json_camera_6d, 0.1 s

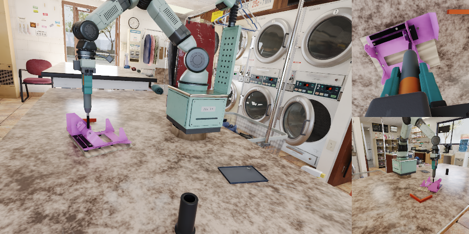R -361 -110 784, -10 96 28, -55 -29 78, 30. Camera 371, 10 -95 -28
{"arm": {"position": [-0.361, -0.110, 0.784], "rotation": [-0.826, 0.072, -0.560, -0.555, -0.287, 0.781], "gripper": 0.030}}

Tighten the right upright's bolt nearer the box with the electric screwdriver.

{"arm": {"position": [-0.361, -0.105, 0.785], "rotation": [-0.826, 0.072, -0.560, -0.554, -0.287, 0.781], "gripper": 0.000}}
